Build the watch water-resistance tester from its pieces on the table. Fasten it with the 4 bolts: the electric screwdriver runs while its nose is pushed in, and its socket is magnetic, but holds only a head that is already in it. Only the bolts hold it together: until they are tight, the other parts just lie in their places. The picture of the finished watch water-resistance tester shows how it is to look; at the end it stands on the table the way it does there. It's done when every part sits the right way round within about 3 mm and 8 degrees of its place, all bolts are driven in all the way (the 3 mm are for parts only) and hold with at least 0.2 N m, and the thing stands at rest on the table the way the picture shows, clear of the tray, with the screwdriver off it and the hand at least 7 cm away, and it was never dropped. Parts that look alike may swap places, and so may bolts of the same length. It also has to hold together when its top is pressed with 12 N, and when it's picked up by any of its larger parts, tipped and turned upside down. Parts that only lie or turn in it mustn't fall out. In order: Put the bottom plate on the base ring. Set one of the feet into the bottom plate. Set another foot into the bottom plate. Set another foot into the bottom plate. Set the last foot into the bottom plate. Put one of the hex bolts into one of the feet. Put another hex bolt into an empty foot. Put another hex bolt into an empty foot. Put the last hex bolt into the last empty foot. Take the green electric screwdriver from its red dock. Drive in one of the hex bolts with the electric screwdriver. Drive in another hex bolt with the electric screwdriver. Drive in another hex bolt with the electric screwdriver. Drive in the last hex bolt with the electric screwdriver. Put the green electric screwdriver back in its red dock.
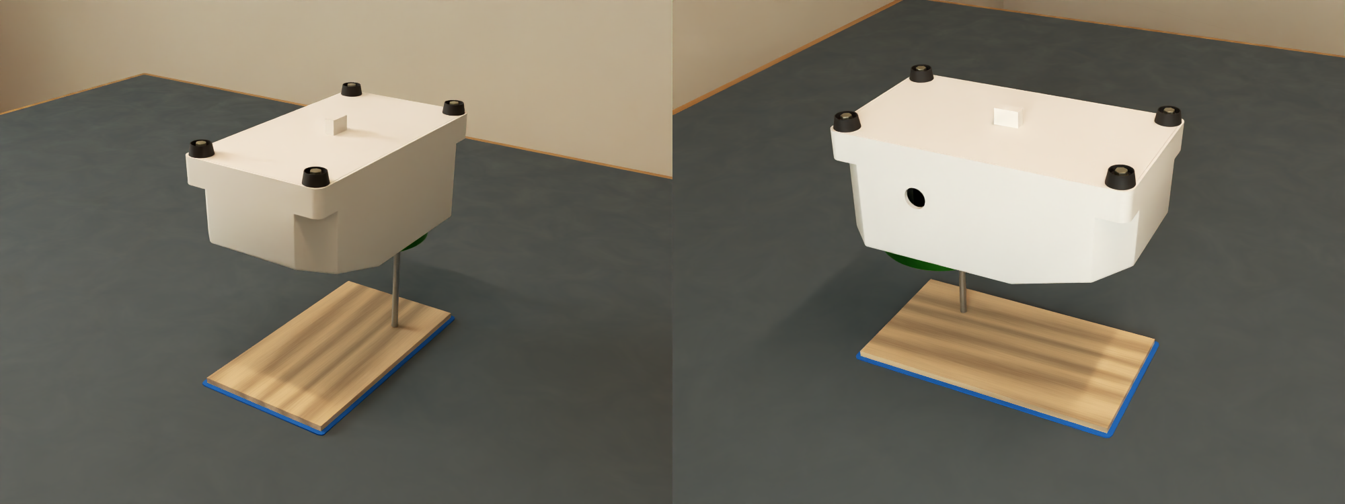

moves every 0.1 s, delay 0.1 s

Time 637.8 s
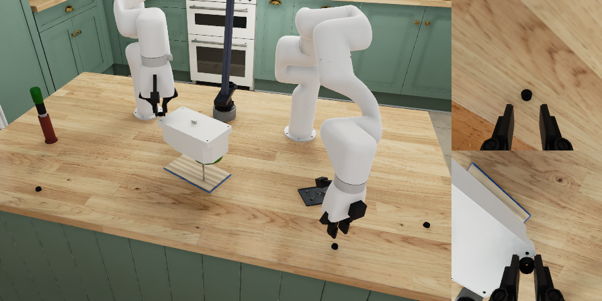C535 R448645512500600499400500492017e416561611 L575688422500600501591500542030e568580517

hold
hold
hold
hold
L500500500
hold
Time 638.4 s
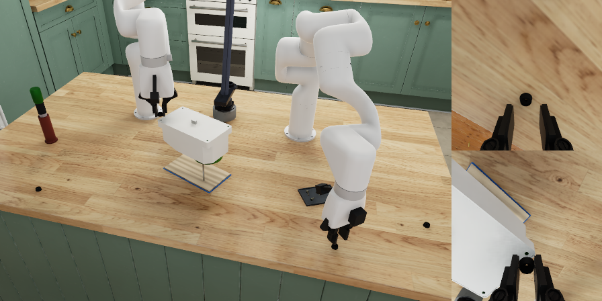C535 R448645512500600500400500492017e416561611 L575691422500600500591500541030e568582516

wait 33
R500501500
R500504499
R500506500
R500506500
R501504499
R501505500
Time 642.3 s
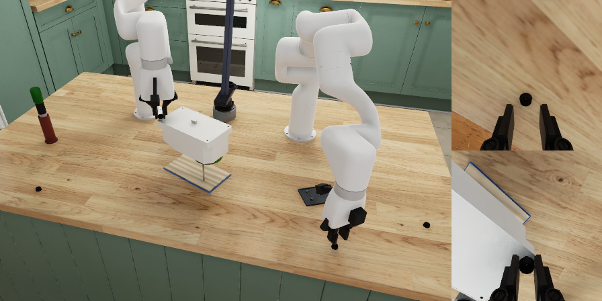C535 R448647511500600500400500492017e416561611 L575691422500600500591500541030e568582516

R500506501
R500505501
R500504500
R500503499
R500500500
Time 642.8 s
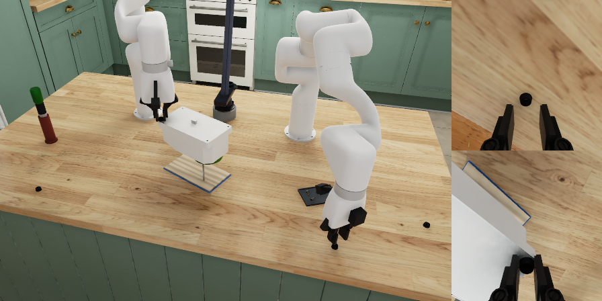C535 R448649512500600500400500492017e416561610 L575691422500600500591500541030e568582516

hold
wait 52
L500504500
L499512500
L499517500
L499515500
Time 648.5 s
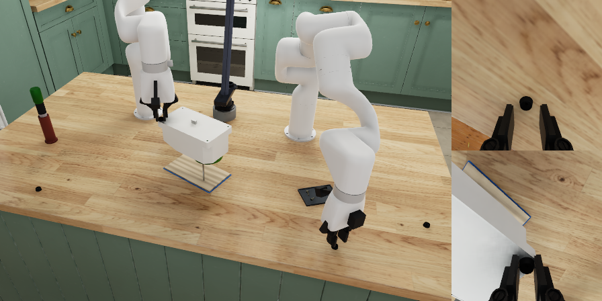C535 R448649512500600500400500492017e416561610 L575695422500600501591500541030e568582515

L500509499
L500506500
L500503500
hold
L500502500
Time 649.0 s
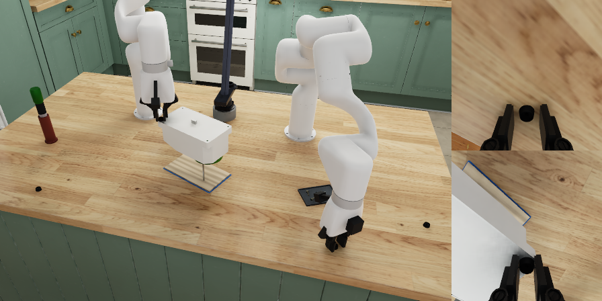C535 R448649512500600500400500492017e416561610 L575699421500600500591500541030e568584513

L500501500500500500484
hold
hold
hold
hold
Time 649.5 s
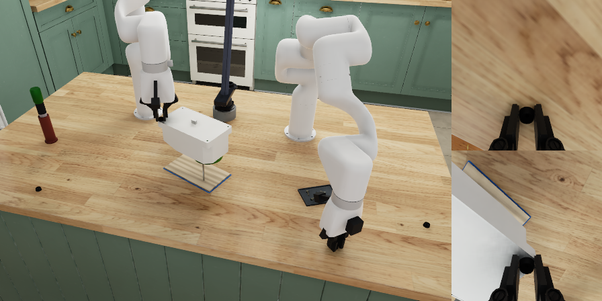C535 R448649512500600500400500492017e416561610 L575699422500600500591500541017e568585513

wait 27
R500500500500500500515
R500500500500500500510
hold
hold
R500499500 L500499500
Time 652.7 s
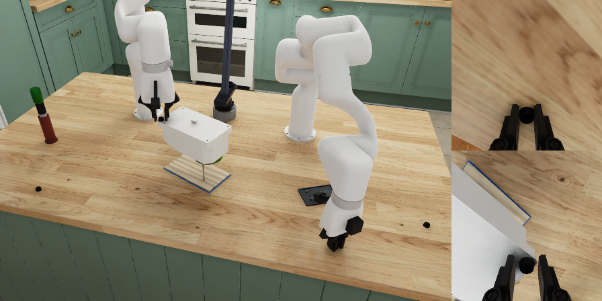C535 R448649512500600500400500492027e416561610 L575699422500600500591500541017e568585513

R500491500 L500490500
R499481499 L500477500
R495474498500502500500 L499468499
R489476497501506500500 L499468501500498500500
R475484492500515500500 L497462503501495500500
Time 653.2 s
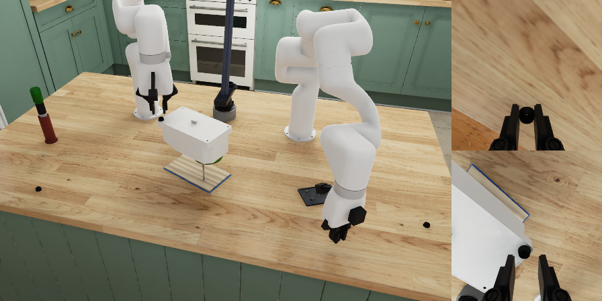C535 R447641511500600500400500494027e416561612 L575689422500600500591500542017e568581516

R460495488500524500500 L496452504500492500500
R451505486501529500500 L493447505500490500500
R452511486500528500503 L493448507501489500500
R452519487500528500500 L492447508501488500500
R454522487500527500500 L492446507501488500500
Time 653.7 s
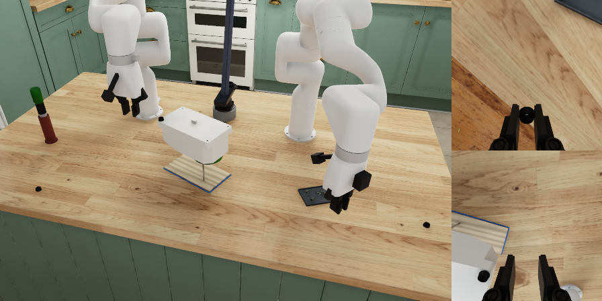C535 R424642505500600500408500540027e415561610 L572663425500600499582501557017e569573527

R456525488500526500500 L490449510501488500500
R455525487499526501500 L487450514501488500500
R453526487500527501500 L480454520500487500500
R455525488500527500500 L475463527501487500500
R453525487499527500500 L468474534501487500500
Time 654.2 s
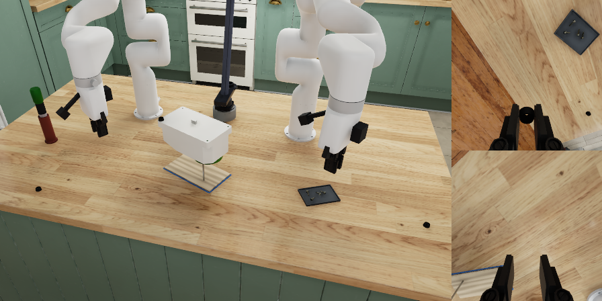C535 R399655498500600501440499580030e414562600 L564637433500600499566501575017e570567538

R454525487499527500500 L465485538501488500500
R455525487499527500500 L463494540501489500500
R453526487500527501500 L462497541500490500500
R456526487500526501500 L463499540500490500500
R456526486499526500500 L462500540501490500500
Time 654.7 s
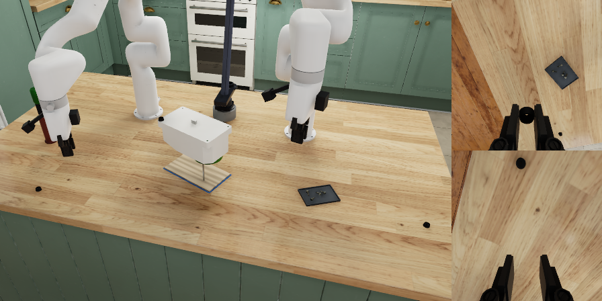C535 R374669491500600501486499599030e411566584 L545631454500600499549501587017e573562556

R453525487499527500500 L462500540501490500500
R454525487499527500500 L464500541500490500500
R459527488500525501500 L463499541500490500500
R464528490500521501500 L463499539501490500500
R477526492499513500500 L464501539501490500500
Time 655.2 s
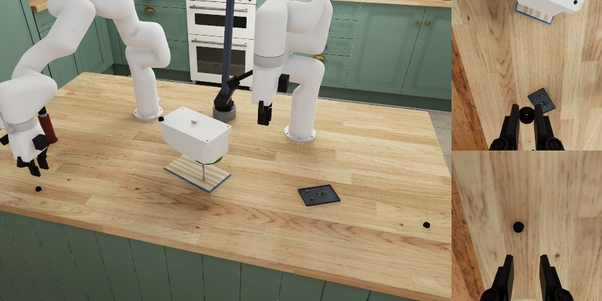C535 R350683484500600501535499594030e404577566 L525631476500600499531500595017e577561569

R488522497499506500500 L464502539500489500500e507501511
R498513498 L465507538500483501500
L467514535501476501500
L472521530500473500500
L479524522500473500500
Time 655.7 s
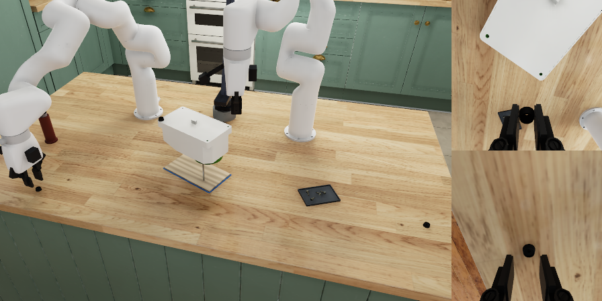C535 R345691483500600500543500590030e401583560 L506635497500600500499500600017e579562574

L488525513500480501500
L495522505500490501500
L499514501
hold
hold
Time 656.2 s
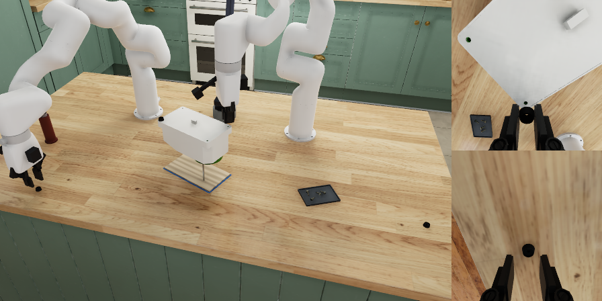C535 R346691483500600500542500591030e401583560 L502645502500600500475500597017e578562574

hold
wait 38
L500502499
L500504499
L500506500
L500505500
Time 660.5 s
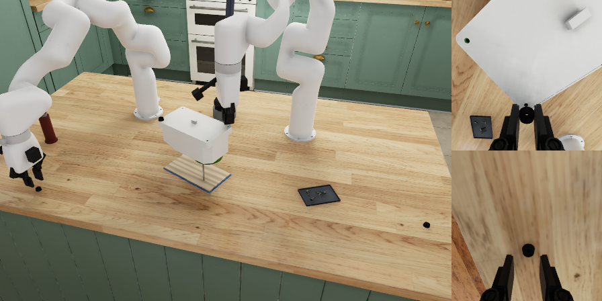C535 R346691483500600500542500591030e401582560 L502646501500600500475500597017e577562574

L500505500
L500506499
L501506499
L501505500
L500503500
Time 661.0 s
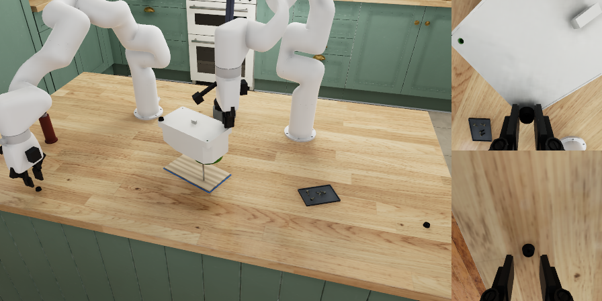C535 R346691483500600500542500591030e401582560 L502649501500600500475500597017e577562573

L500503500
L500503500
L500500500
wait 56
R500506501
R501514502
R501517503
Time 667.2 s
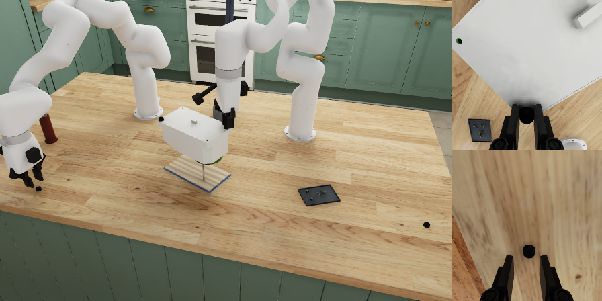C535 R345693483500600500542500591030e401583560 L502650501500600500475500597017e577562573

R501513501
R499507499
R500506501
R500502500
R500502500
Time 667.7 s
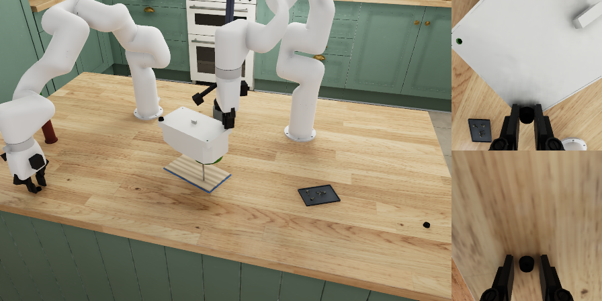C535 R346698483500600500542500591030e400585558 L502650501500600500475500597017e577562573

R500501500500500500484
R500501500
hold
hold
hold
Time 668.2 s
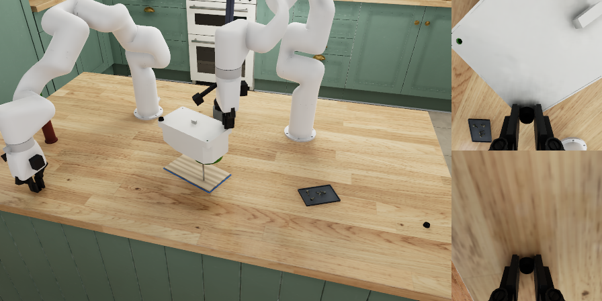C535 R346699483500600500542500591017e400585558 L502650501500600500475500597017e577562573

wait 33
L500500500500500500514
L500500500500500500510
hold
hold
R500494500 L500495500
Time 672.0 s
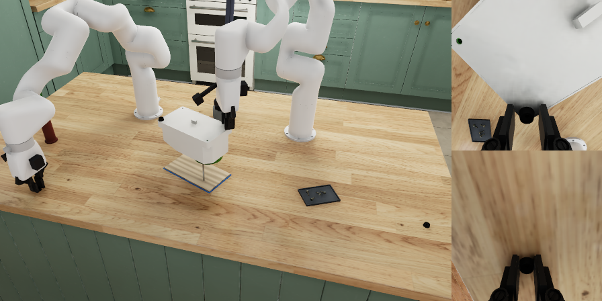C535 R346699483500600500542500591016e400585558 L502650501500600500475500597032e577562573

R500482500 L500485500
R499471499 L502476498
R500469500500499500500 L508477497500501500500
R504467502501496500500 L518486493500502500500
R507458503500491500500 L532500487500504499500
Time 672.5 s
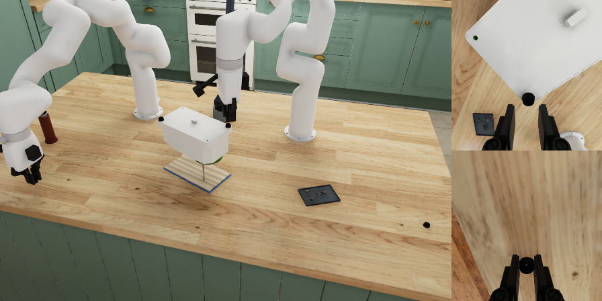C535 R346688483500600500542500591016e401581562 L504642501499600499476500597027e579562575

R508451504500488500500 L543512482501506499500
R509448505500487500500 L548516481501507500500
R512448504501486500500 L547515481500506500500
R512446504501486500500 L548516481500506500500
R513447505501485499500 L549515481500507500500
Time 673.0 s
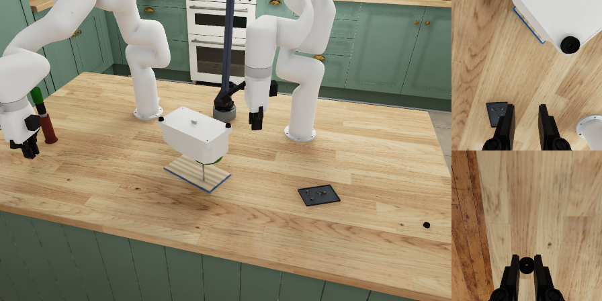C535 R351663485499600499522501598016e405572573 L525646491500600500486500599027e583563579

R516449507501485499500 L549514481499507500500
R522454509501485500500 L547515481499506499500
R531459511500484500500 L547516481500506500500
R537469515501485500500 L546515481500506500500
R544478518501486499500 L548515481500506500500
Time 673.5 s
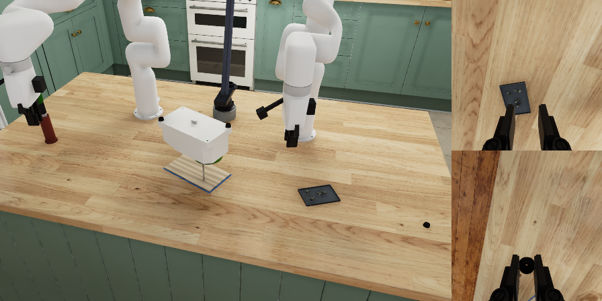C535 R361637490499600499494501600016e409566586 L551655481500600500499500600027e584563578

R548487519501487499500 L547515481499507499500
R549495520500488500500 L547516480499506499500
R551499521500489500500 L547516480500506500500
R549500520501489500500 L547515480500507500500
R548500521501489500500 L547514479499507500500
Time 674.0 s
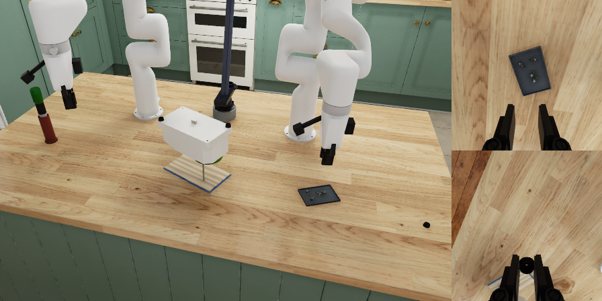C535 R387631500500600499470501595016e413562604 L577663470500600501511499599027e581562568

R549501521500490500500 L546515481499506500500
R548499520500490499500 L547515481499506499500
R551499520501489499500 L547516480499506499500
R549499520501490500500 L546515481499506500500
R550500520500490500500 L546515481500506500500
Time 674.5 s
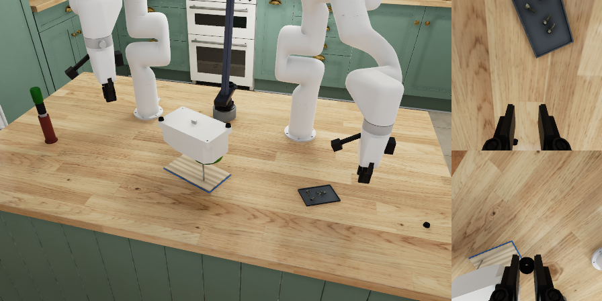C535 R414630511500600500452500588016e415562618 L602671459500600500523500597027e577563550

R549500520500489500500 L546515481500507500500
R549500520500489500500 L546515483499507500500
R549501521500488499500 L549514483499506499500
R548505521501485499500 L547514481499506499500
R546508519501479500500 L544516481499506500500
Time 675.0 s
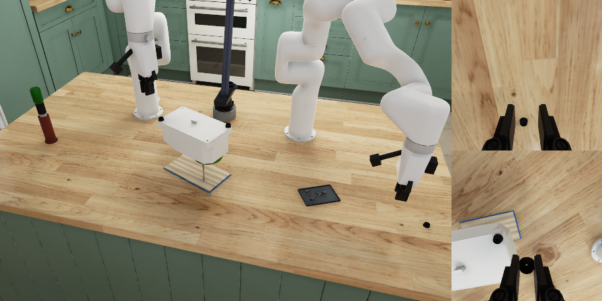C535 R441631522500600499435500576016e414563626 L628679449500600500535500594027e579571530

R541513517500473500500 L542519484500506500500
R532517513500471499500 L530521488500505500503
R526521510500471499500 L515520493
R519522507500477500500 L507516498
R509521504500488500500
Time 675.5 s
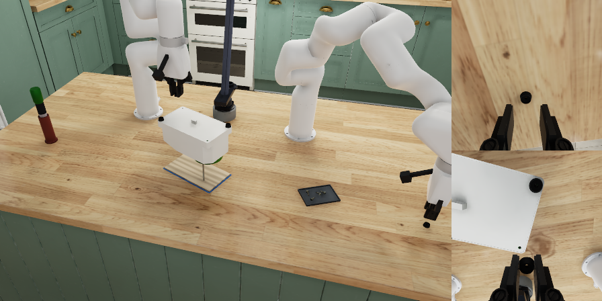C535 R461638530500600500407500537016e413563625 L647690442500600501543499590030e587582516

R502516501
R500509500500499499500 L499499500
hold
hold
hold
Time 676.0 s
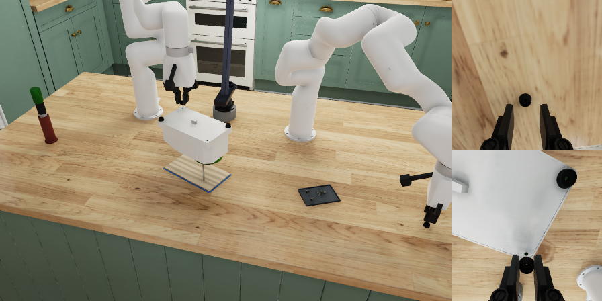C535 R464645531500600500403500526016e413563624 L647692441500600500543500590030e587583515

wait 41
R500501500
R500503500
R500505500
R500505500
R500505500
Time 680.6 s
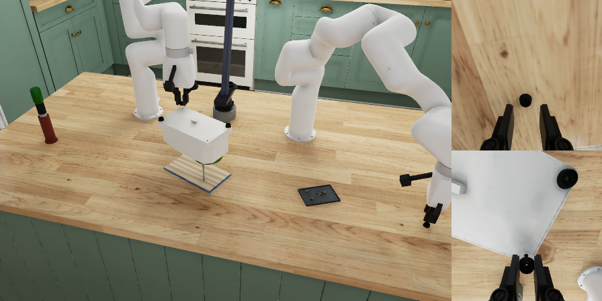C535 R464646531500600500403500526016e414563623 L647692441500600500543500590030e587583515

R500505499
R500505499
R500504500
R500504500
R500503500
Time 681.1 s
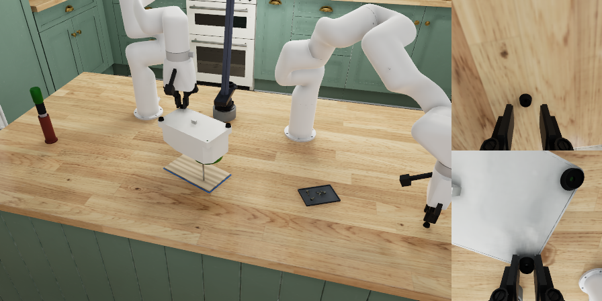C535 R464649531500600500403500526016e414562623 L647692441500600500543500590030e587583515

R499502500
R500500500
hold
R500500500
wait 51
L500502500
L500509499
L501515499
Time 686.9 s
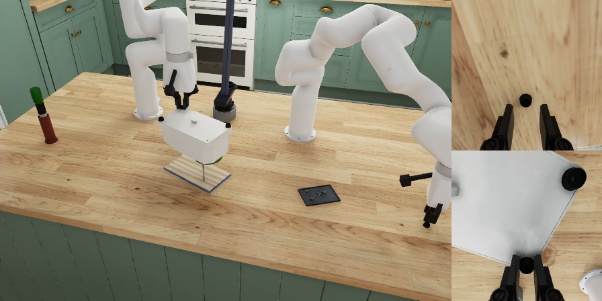C535 R464649531500600500403500526016e414562622 L647692441500600500543500590030e587583515

L501515499
L502511499
L500507500
L499504500
L500502500
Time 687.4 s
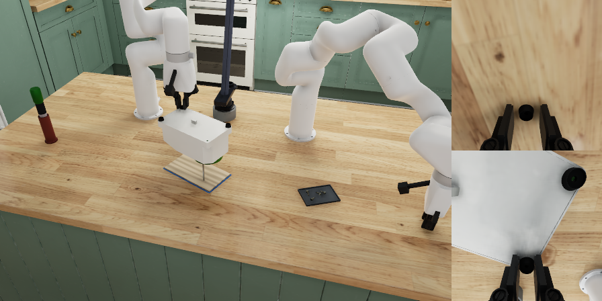C535 R464649531500600500403500526016e414562622 L647698441500600500543500590030e588586513

L499503500
hold
hold
L500499500500500500484
hold
hold
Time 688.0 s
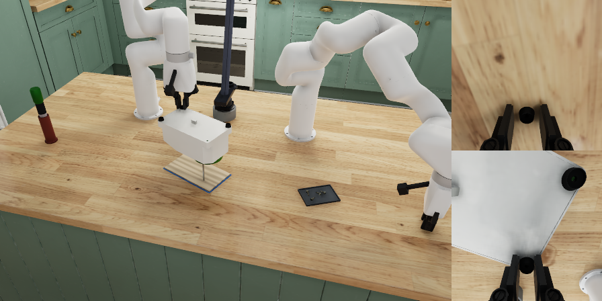C535 R464649531500600500403500526016e414562622 L647699441500600500543500590030e588586512

hold
hold
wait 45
R499500500500500500510
hold
hold
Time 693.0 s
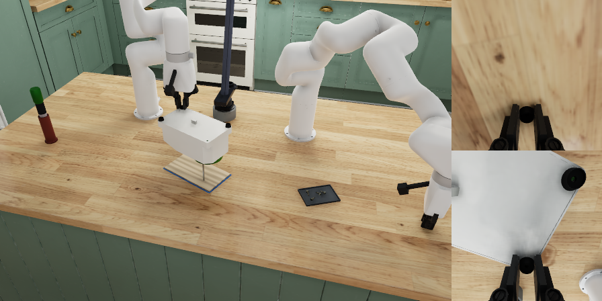C535 R464649531500600500403500526016e414562622 L647699441500600500543500590017e588586512

hold
hold
hold
R501496501 L500496500
R501486501 L500484500
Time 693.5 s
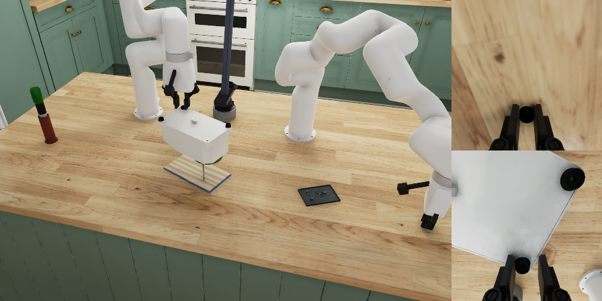C535 R464649531500600500403500526027e414562623 L647699441500600500543500590017e588586512

R498477501500501500500 L500472499
R493474501 L500468500500498500500
R482479503499503501504 L497467502500495500500
R466486506498506501500 L493460502500490500500
R451495509498509501500 L488452501500485500500
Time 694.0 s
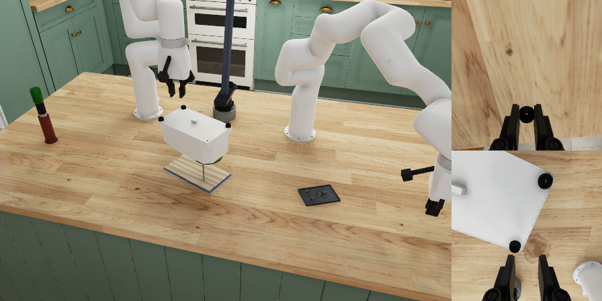C535 R459638532499600498404500529027e412563627 L646684441500600500538500592017e587581518

R445498510497509501500 L486450504501482500500
R447498511497509502506 L486451505501481500500
R446498511497510502500 L485449503500481500500e489487519
R448499511498509502500 L485451504501481501500
R445499510497509502500 L480451504501481501500
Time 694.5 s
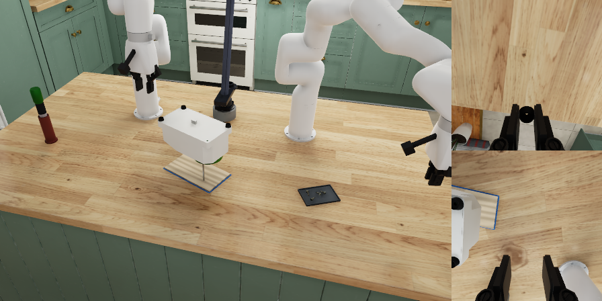C535 R429637538497600493411500546036e409571645 L638657443500600500505500600017e581572529

R448499510497509502505e503514521 L478454505501481500500
R447499511498509502500 L471460506501481500500
R445499511498510503500 L463464508500481500500
R447499510498509503500 L459475510500483500500
R445498511497510503506 L453483510501485500500
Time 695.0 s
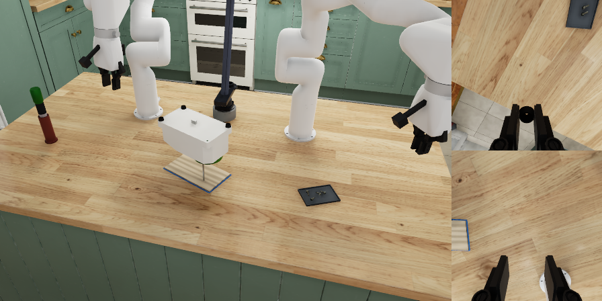C535 R400636544492599489420500560041e412578657 L623635447500600499469501595017e578565542

R445499511497510503500 L450490511501487500500
R445499511498509503500e509501501 L449495512500488500500
R446498511498509503500 L451498512500488500500
R446498512498510504505 L449499512501489501500
R446498511498510504500 L448499512501489501500
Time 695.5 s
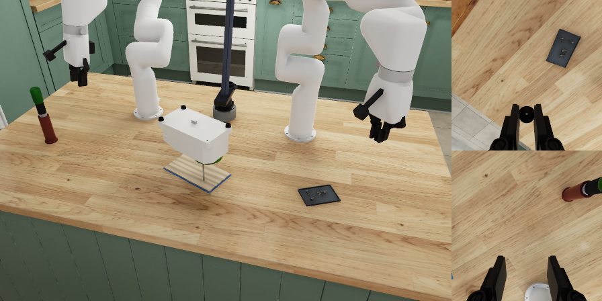C535 R371636551487598487432501573049e418579659 L596631454500600500447500585017e579562558

R445498511498509504500 L449499512500489500500
R447497510498509504500e499490487 L450501512500490500500
R448499509498509503506 L451501512500489500500
R448502508498509503500 L449500512500489500500
R458507506498507503500 L450500512500489501500
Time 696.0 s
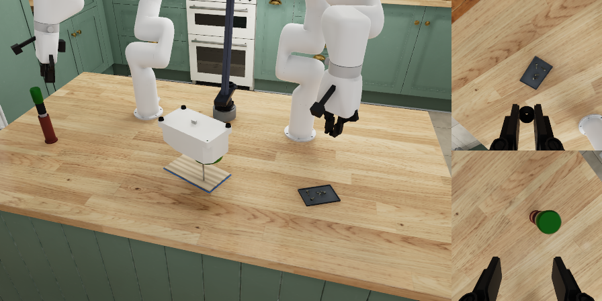C535 R342635557479597486446500584059e419574652 L568631460500600499431501572017e581561566

R473513502 L450500512501489501500
R488515498500501502500 L449500512501490500500
R496509497 L449500512500489500500
L450500512500489501500
L450500512500489501500
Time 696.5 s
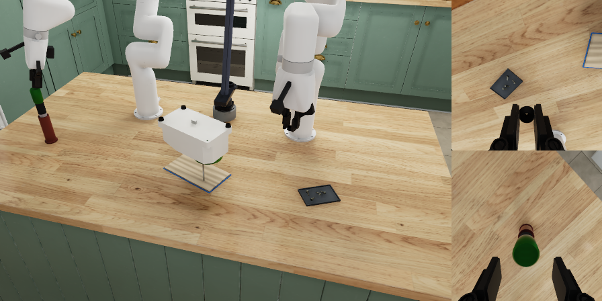C535 R332640558476596487450500587058e417570645 L541631467500600500417500556017e579561567

L449500513500489500500
L450500512500488500500
L451502512500487500500
L452504512500484500500
L453505512500480501500
